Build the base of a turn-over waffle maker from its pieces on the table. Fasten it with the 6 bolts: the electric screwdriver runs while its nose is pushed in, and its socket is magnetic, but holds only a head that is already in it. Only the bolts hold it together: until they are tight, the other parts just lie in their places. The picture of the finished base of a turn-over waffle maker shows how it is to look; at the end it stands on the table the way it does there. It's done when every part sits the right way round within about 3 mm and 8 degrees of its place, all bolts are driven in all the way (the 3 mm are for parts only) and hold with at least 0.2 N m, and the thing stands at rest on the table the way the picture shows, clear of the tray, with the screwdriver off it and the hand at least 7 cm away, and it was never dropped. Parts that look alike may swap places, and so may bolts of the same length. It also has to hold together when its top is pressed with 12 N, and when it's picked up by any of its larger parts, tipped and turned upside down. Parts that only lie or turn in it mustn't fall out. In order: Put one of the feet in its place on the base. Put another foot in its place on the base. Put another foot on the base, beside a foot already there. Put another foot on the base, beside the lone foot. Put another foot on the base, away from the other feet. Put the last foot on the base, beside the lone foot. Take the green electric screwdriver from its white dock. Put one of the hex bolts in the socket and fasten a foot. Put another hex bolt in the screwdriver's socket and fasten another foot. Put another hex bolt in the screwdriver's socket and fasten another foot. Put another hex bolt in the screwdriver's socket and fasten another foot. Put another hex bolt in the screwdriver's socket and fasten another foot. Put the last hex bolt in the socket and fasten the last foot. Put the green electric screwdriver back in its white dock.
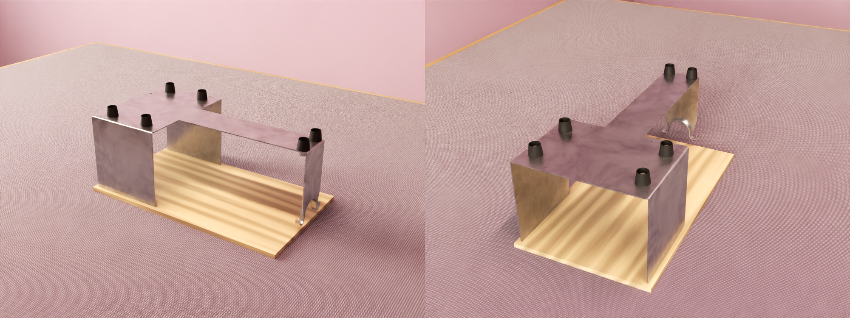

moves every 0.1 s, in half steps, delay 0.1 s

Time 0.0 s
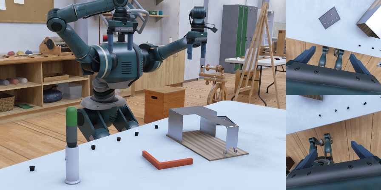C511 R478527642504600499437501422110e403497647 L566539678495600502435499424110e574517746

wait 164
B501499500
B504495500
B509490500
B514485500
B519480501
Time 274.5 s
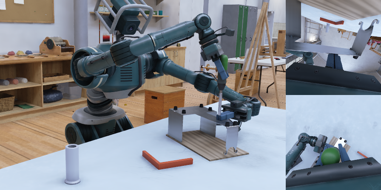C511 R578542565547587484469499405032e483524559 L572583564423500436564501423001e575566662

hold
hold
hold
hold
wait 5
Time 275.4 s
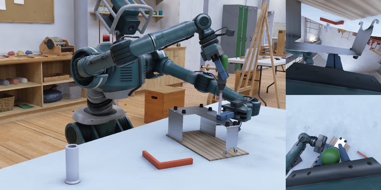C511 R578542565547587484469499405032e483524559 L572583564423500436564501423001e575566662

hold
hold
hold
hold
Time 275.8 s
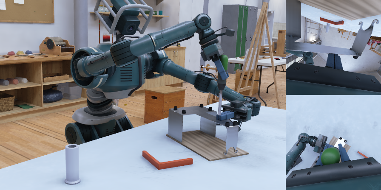C511 R578542565547587484469499405032e483524559 L572583564423500436564501423001e575566662

hold
hold
hold
hold
hold
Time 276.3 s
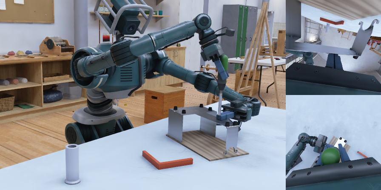C511 R578543565547587484469499405032e483524559 L572583564423500436564501423001e575566662

hold
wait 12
L500508500501500498514
L500508500501500498508
L498508499503500499500
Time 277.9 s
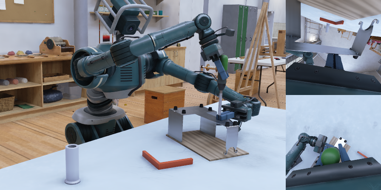C511 R578542565547587484469499405032e483524559 L572583564423500436564501423009e575566662

hold
L500506500
R499492502 L503504505
R497486501 L507498511503500499497
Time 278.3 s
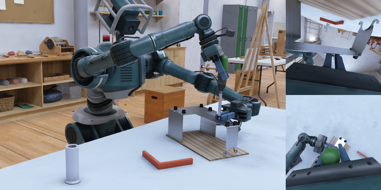C511 R578543565547587484469499405032e483524559 L572583564424500436564501424010e575566662

R498478499 L515492526509500497507
R497470497 L519488544519498494500
R498472499 L519488569528498490500
R499474508 L517494590538496487500
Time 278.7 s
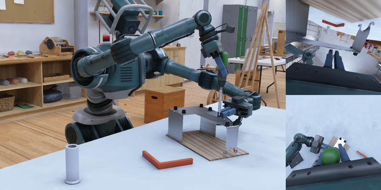C511 R578539565547587484469500405032e483523560 L575581571424509435565506425007e581564670

R498468520 L517502602547492486500
R498460539 L517508611551490485500
R497460566 L518514611550488483500e522426595
R496468589e515476526 L518516611550488481500
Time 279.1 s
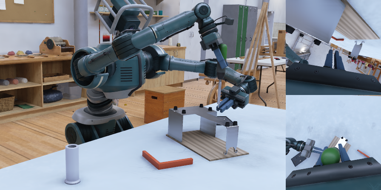C511 R578533569547587484469499405032e484519562 L578582590430535438571522433007e591552693

R494484601 L522518614550486481500e502436585
R498506604500500500500e522494528 L524520619549482480500
R497522594 L529516617547480479500e487444578
R495540578 L528522614547478479500
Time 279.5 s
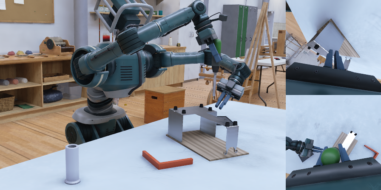C511 R577531592547587484469499405032e488514568 L583586618446568450583533455007e591539713

R498538552 L529520610543476476500
R498538533 L527526612544474474500
R501526515 L528528608542474474500
R504514506 L527532605541472471500e479486552
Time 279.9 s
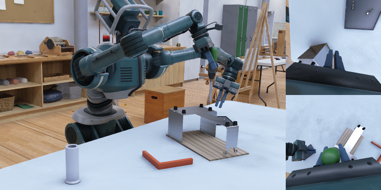C511 R576539603547587484469499405032e491517570 L589591642468589467594528482007e587531728

R504504501 L524538600537472470500
R500500500 L520542593535472471500e486516544
L515546576528476473500
L510548560522482478500e494528523
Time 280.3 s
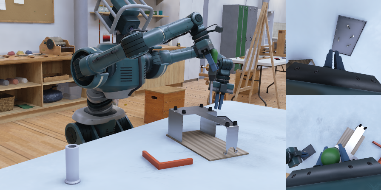C511 R577540603547587484469499405032e492518570 L593599663492599486599509507007e583532739

L505538535513488485500
L503526518509492492500
L503512505
L499504502
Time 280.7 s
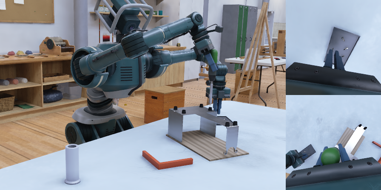C511 R577540603547587484469499405032e492518569 L594606670502600495599499516007e582536742

hold
hold
hold
hold
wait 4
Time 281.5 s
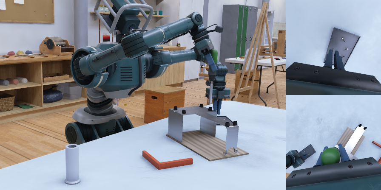C511 R577540603547587484469499405032e492518569 L594606670502600496599498516007e583536742

hold
hold
hold
hold
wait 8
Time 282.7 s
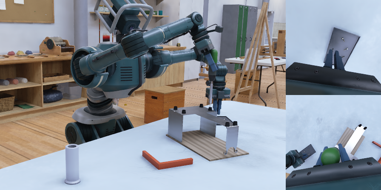C511 R577540603547587484469499405032e492518569 L594606670503600496599498516007e583536742

hold
hold
hold
hold
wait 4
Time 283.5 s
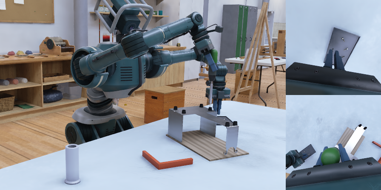C511 R577540603547587484469499405032e492518569 L594606670502600496599498516007e583536742

hold
hold
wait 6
R500500500
R500502500
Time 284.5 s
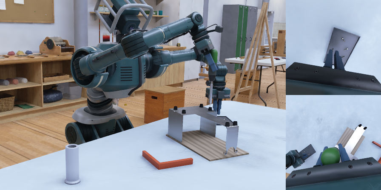C511 R577540603547587484469499405032e492518569 L594606670502600496599498516007e583536742

R501504503
R501504503
hold
hold
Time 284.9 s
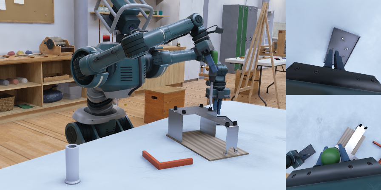C511 R577541603547587484469499405032e492518569 L594606670502600496599498516007e583536742

R500500500
hold
R500500500
R498500499
hold
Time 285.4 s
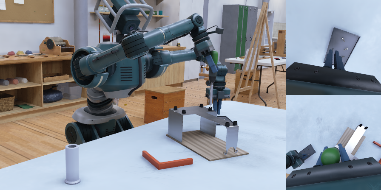C511 R577542603547587484469499405032e492518569 L594606670502600496599498516007e583536742

R500500500
hold
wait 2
R499498502
R497498501
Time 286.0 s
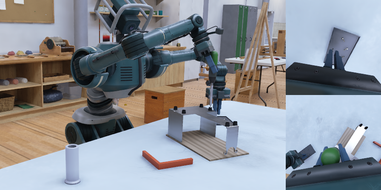C511 R577542603547587484469499405032e492518569 L594606670503600496599498516007e583536742

hold
R499498497
R501500498
hold
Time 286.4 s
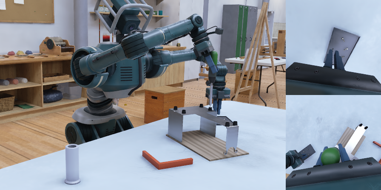C511 R577542603547587484469499405032e492518569 L594606670503600496599498516007e583536742

hold
R499498502 L500500500
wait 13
R500498500
hold
R499500502
hold
R497498501
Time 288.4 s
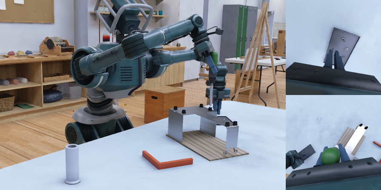C511 R577542603547587484469499405032e492519569 L594607670503600496599498516007e583536742

R498498499
R499498497
hold
R501500498
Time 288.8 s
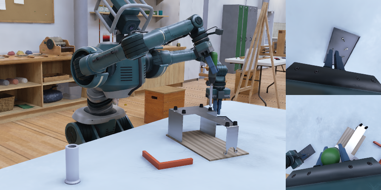C511 R577542603547587484469499405032e492519569 L594607670503600496599498516007e583536742

hold
R502498501
hold
R501500503
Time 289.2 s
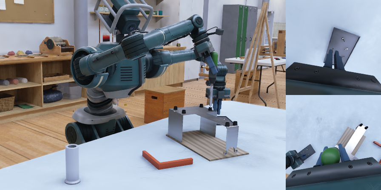C511 R577543603547587484469499405032e492519569 L594607670503600496599498516007e583536742

R499500502
R497498501
R498498499
hold
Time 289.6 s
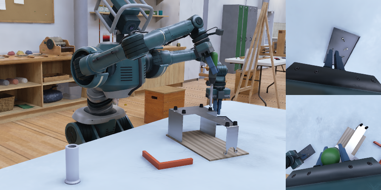C511 R577543603547587484469499405032e492519569 L594607670502600496599498516007e583536742

hold
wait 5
Re495492503
hold
hold
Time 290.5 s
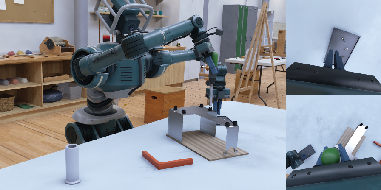C511 R577543603547587484469499405032e492518569 L594607670503600496599498516007e583536742

hold
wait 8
R500500500
R498504499 L498506499
R497506501 L498514499
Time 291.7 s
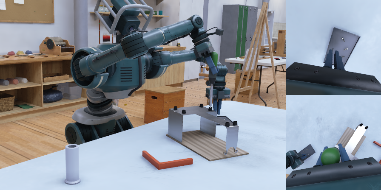C511 R577543603547587484469499405032e491518569 L594607670502600496599498516007e583537742

R498506499 L498520499
R500504500 L500522500
L500520500
R500500500 L500520500
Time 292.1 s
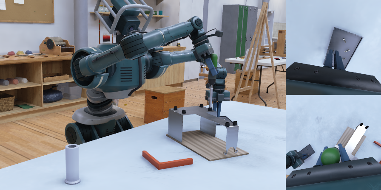C511 R577544603547587484469499405032e491519569 L594610670502600496599498516007e583537741

R502500501 L500516500
L500512500
R501502503 L500508500
L500506500
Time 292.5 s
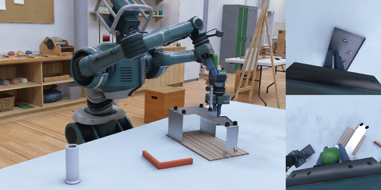C511 R577544603547587484469499405032e491519569 L594614670502600496599498516007e583538741

R499502504 L500504500e499510504
R497502501 L500502500500500500503
R498502499 L500500500500500500503
R499500497 L500500500500500500503
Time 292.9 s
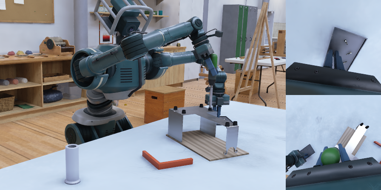C511 R577545603548586484469499405032e491519569 L594615670503600495599498516007e583540741

R499500497 L500500500500500500497
R501500496
hold
R503498499 L501502498
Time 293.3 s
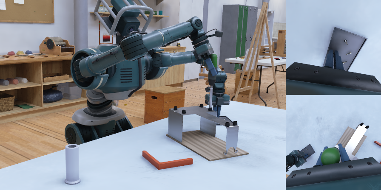C511 R577545603548587485469500405032e491520569 L594615670502600495599498516005e583540741

R502498501 L501502496
R501498503 L502502494
hold
R498498499 L501504498
